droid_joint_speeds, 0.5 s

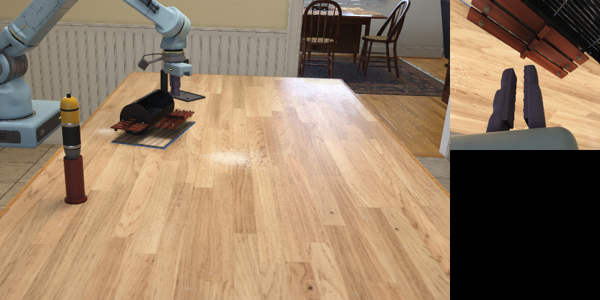R joints 10 40 -6 80 -17 68 -69, 639 -150 126, 3 -6 -100, -58 81 -7, 10. Torso joints 406. Base. Camera 844 -1648 488, -3 94 -34, 100 4 3

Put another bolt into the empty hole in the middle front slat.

[-0.46, 0.46, -0.27, -0.82, -0.33, 1.29, 0.73, 0.86, 0.000, 0.000, 0.000, 0.000]
